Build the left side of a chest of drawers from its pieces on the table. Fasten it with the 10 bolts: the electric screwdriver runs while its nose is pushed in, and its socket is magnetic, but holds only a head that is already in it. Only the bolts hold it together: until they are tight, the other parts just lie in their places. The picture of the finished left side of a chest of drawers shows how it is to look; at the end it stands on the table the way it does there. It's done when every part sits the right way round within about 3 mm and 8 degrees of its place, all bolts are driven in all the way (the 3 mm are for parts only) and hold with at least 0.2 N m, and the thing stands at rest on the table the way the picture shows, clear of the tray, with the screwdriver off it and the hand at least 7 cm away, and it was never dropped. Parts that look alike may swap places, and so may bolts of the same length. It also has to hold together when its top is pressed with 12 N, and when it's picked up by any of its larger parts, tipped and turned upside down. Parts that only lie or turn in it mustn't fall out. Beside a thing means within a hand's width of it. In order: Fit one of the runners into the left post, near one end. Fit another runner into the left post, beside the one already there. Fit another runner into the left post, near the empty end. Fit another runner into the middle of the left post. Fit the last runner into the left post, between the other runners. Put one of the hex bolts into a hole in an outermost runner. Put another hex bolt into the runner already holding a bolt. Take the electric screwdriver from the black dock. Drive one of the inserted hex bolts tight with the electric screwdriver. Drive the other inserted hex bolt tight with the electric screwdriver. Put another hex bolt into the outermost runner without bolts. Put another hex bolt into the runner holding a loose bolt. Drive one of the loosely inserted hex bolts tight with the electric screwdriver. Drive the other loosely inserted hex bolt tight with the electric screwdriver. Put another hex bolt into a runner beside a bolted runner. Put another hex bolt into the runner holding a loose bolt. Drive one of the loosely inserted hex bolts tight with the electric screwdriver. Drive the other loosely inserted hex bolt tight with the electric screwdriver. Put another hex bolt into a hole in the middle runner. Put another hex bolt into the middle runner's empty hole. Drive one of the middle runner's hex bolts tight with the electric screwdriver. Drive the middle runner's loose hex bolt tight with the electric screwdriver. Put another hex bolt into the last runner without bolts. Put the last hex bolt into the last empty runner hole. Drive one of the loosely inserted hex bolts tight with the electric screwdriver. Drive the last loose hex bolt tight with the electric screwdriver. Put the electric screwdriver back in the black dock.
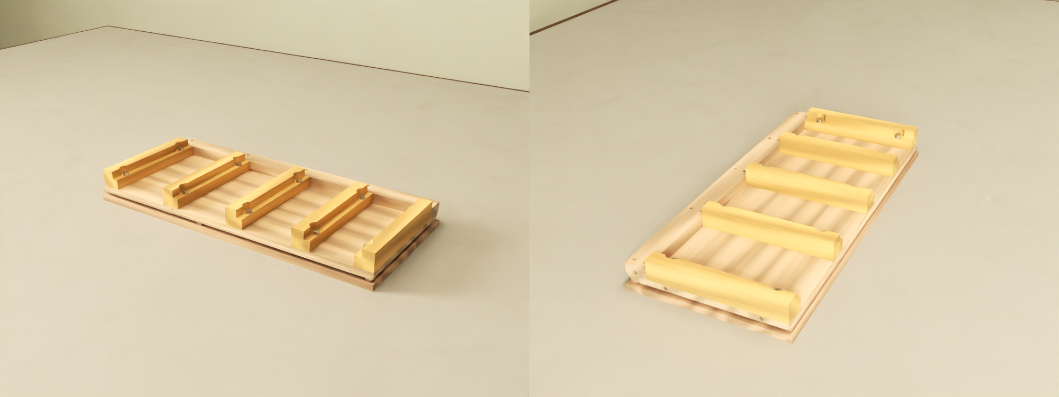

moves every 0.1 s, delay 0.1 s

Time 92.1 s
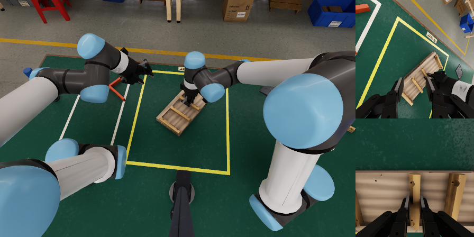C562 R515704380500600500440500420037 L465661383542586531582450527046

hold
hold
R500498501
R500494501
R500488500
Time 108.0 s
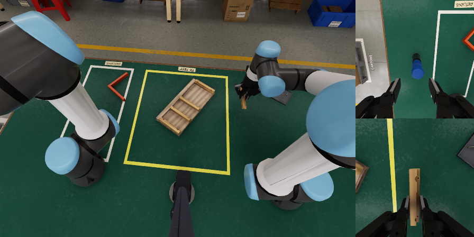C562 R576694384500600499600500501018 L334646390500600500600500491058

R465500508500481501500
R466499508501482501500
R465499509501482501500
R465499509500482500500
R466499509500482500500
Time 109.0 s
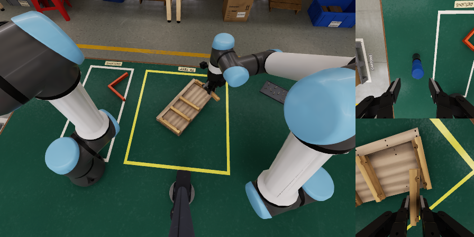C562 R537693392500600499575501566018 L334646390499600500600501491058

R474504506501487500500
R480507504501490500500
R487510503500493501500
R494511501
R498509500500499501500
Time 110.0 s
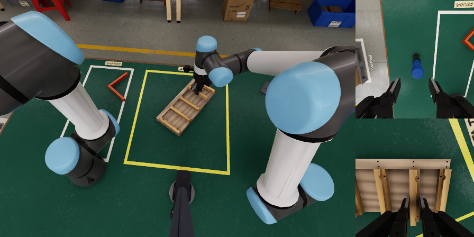C562 R525699395500600499560501580018 L334646390500600500600500491058

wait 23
R501501500
R502503499
R502505499500500499500
R501507499
R500507500
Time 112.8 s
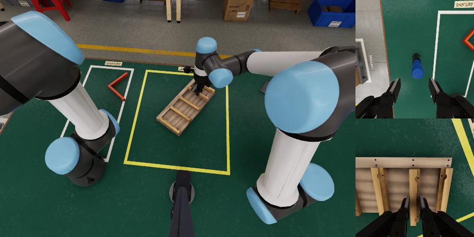C562 R526701394501600499560501580018 L334646390500600500600500491058

R499506501
R498504502
R499504501
R500503500
R500503500
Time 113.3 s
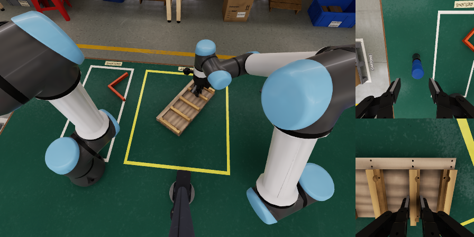C562 R526703395500600499560501580018 L334646390500600500600500491058

hold
R500502500500500500500
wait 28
R500502500500500500518
hold
hold
hold
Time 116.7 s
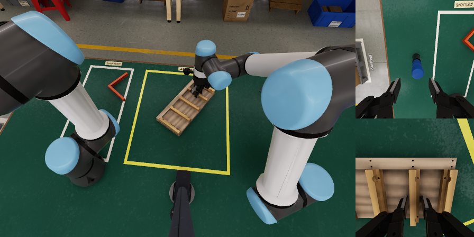C562 R526704395500600499560501580035 L334646390500600500600500491058

hold
R500497500
R501492501
R502485501
R504480501500501500500
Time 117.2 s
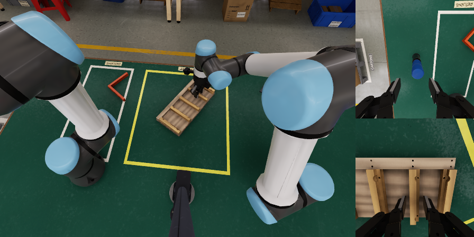C562 R526702395500600499560501580036 L334646390500600500600500491058

R510480502499503499500
R518481503498505499510
R529487505496508499500
R538492507495510498513
R545499509494512497500
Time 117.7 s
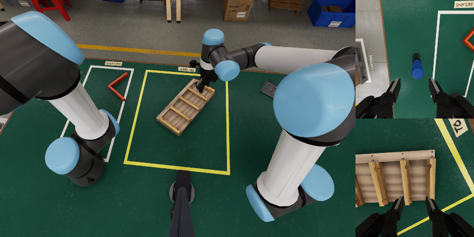C562 R536692397501600496568502573053 L334646390500600500600500491058

R549502510494514497509
R552503510494514497500
R553503509493514497509
R554502509493515497500
R553502509494514497508
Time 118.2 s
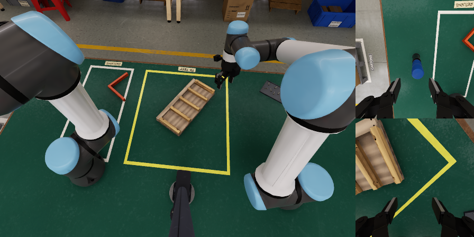C562 R564693402503599483585506553071 L334646390500600500600500491058

R552501509494514497500
R552501508494514497507
R553502510494514496500
R552503511493514497500
R551503510493514497500
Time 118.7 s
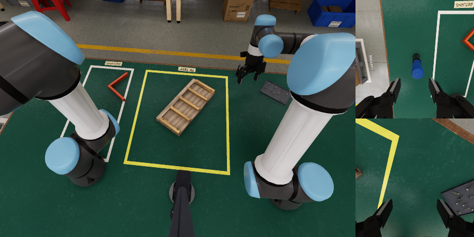C562 R593694408502596472596506527085 L334646390500600500600500491058

R552502509494514497500
R551501509494514497500
R551501510494514497500
R543501509495511497500
R536501508496509497500
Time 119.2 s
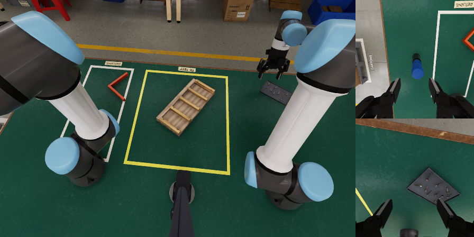C562 R621694414497592461600503500085 L334646390500600500600500491058

R527501506497507498500
R517502504498504499500
R508501502
R502500501499501500500
R500499501
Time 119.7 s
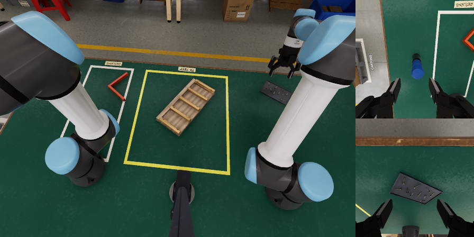C562 R631695416496590457600501491085 L334646390500600500600500491058

hold
hold
hold
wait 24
R500500500502500499500
R500500499503501499489
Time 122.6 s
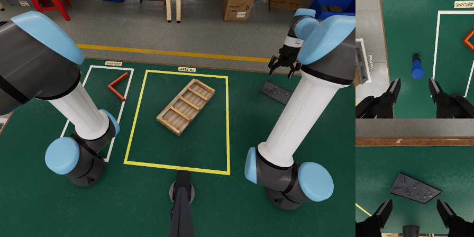C562 R631695416495590457600501491085 L334646390500600500600500491058

R501500499506502498500
R501501498509504496485
R502500497512505495500
R503500496514506495489
R503500496515506494500
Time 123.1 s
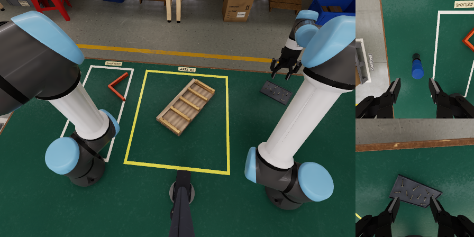C562 R632695415499596472599497484054 L334646390500600500600500491058

R504501497516506493489
R504501496517507494500
R503500496517507494488
R503499496516506493500
R504500496516506493500
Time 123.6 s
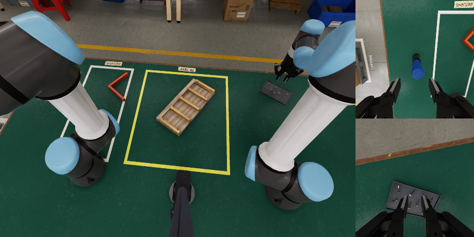C562 R634696414508600502595493470023 L334646390500600500600500491058

R504500496516507494500
R504500496516507494486
R504500497516506494500
R503500497516506494500
R503500496516507493500
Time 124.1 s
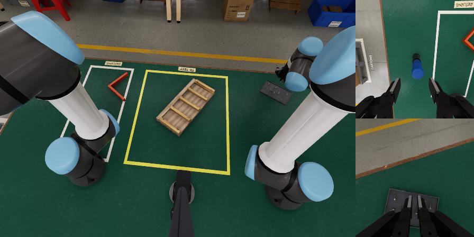C562 R636695412521593529590494456009 L334646390500600500600500491058

R504501496516507493500
R504502497515506494500
R504503498513505495500
R503505498511504495500
R502506498508504496500
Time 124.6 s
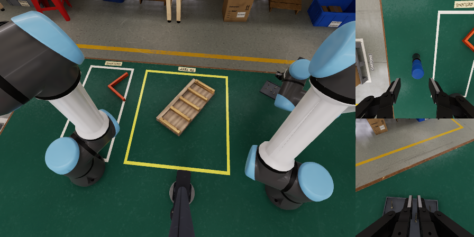C562 R638696410534580550584499445009 L334646390500600500600500491058

R501507499505503498500
R501506500
R501504500
hold
hold
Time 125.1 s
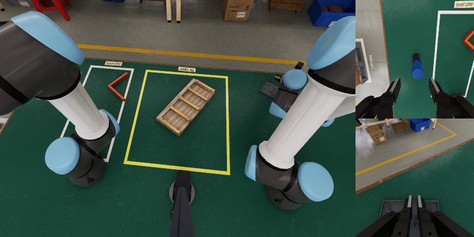C562 R638698409538575554582500443009 L334646390500600500600500491058

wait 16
R499501499
R498502497
R496505493
R493508489501501500500
R491511487501502500500
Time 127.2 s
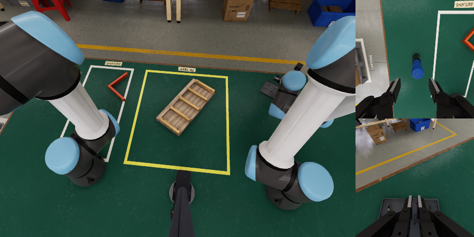C562 R637700407538575554582500442009 L334646390500600500600500491058

R492512488
R494510491500501499500
R497508495
R500505498
hold
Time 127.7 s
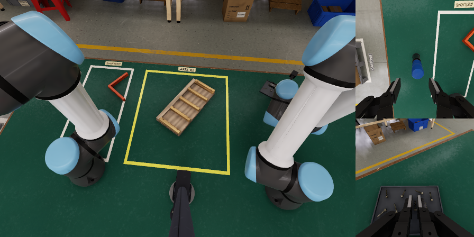C562 R634705402540575554581500441009 L334646390500600500600500491058

R500501500
hold
hold
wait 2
R501501501
R501502501
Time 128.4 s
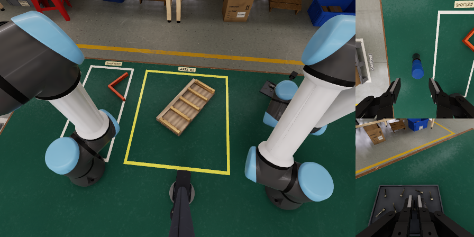C562 R634706402540575554581500441009 L334646390500600500600500491058

R500503500
R500504500
R500505500
R500500500
hold
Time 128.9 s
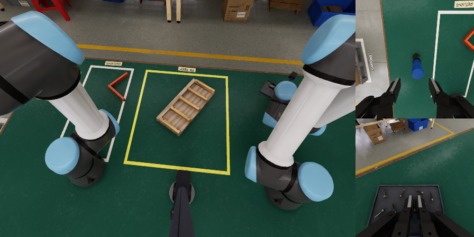C562 R634707402540574554580500441009 L334646390500600500600500491058

hold
hold
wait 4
R499499501
R499500501
R500502500
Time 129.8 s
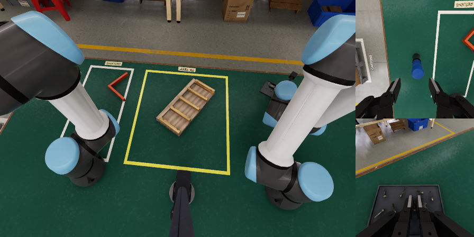C562 R634706403540575554581500441009 L334646390500600500600500491058

R500503500
R500500500
hold
hold
hold
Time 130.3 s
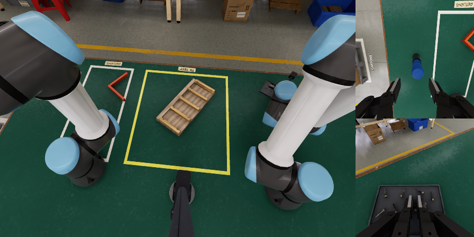C562 R634707403540575554581500441009 L334646390500600500600500491058

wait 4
R501499499
R501499498
R501501499
R501503500
R500503500
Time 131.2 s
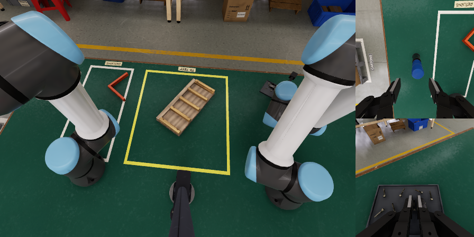C562 R634707402540574554581500441009 L334646390500600500600500491058

R500500500500500500497
hold
hold
hold
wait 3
R499500500499500501500
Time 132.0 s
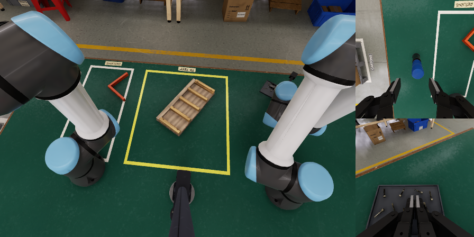C562 R634706402540574554581500441002 L334646390500600500600500491058

R498499501
R498499501500500500500
R499501501
R500502501
R500500500
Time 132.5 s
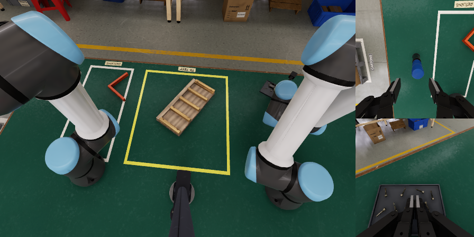C562 R634707403539575553580500441002 L334646390500600500600500491058

hold
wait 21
R499499499
R498497498
R497494497
R497489496
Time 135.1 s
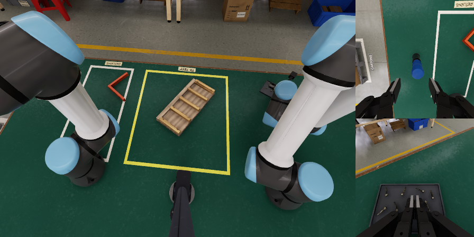C562 R633705402539575553581500441002 L334646390500600500600500491058

R498485496
R501481500
R504481504
R508486509
R511493513
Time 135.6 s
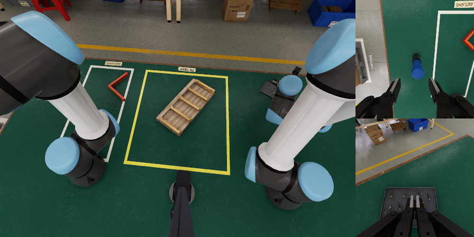C562 R634696403539575553581500441002 L334646390500600500600500491058

R512501515
R511506514
R508507510
R504505505
R501503502
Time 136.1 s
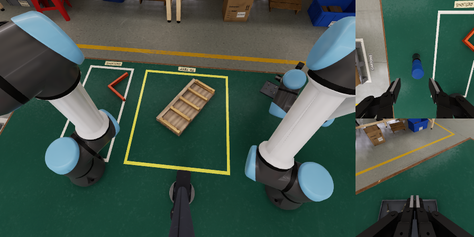C562 R639698409539575553581500441002 L334646390500600500600500491058

hold
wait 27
R500499500
R500497500
R500494500
R500489499
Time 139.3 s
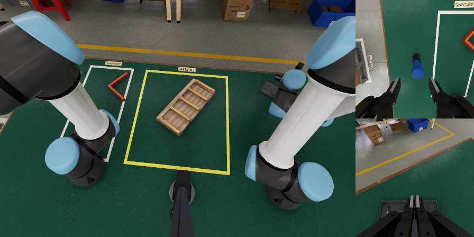C562 R639698409539575553581500441002 L334646390500600500600500491058

R501486499500501500500
R503486499500504500500
R506488497500507500500
R510493495500510500500
R513500494500512500500
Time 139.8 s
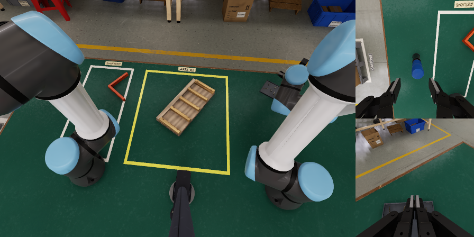C562 R641691408543575550576500435002 L334646390500600500600500491058

R514505493500515500500
R514507492500516500508
R514509493499515499500
R512511493499514499500
R509510495500511500500
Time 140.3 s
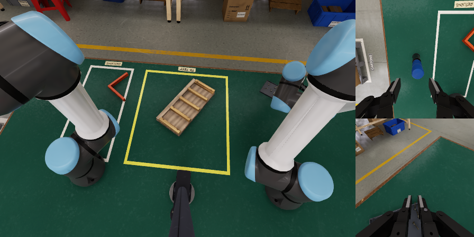C562 R649695404555575536555500417014 L334646390500600500600500491058

R506508497500507500500
R504507498
R502506499500501500500
hold
hold
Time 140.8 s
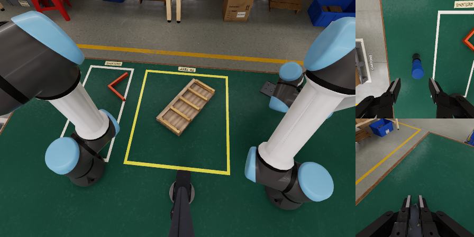C562 R651699403558575531547500412014 L334646390500600500600500491058

hold
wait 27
R500498499
R499494499
R499489499
R499486500499500501500
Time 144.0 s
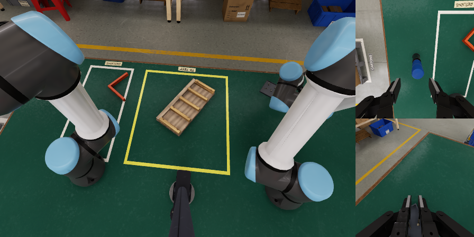C562 R651697403558575531547500412014 L334646390500600500600500491058

R499485501498500503500
R499485501496499505500
R499490501493498508500
R499496502491497511500
R498501502490496513500
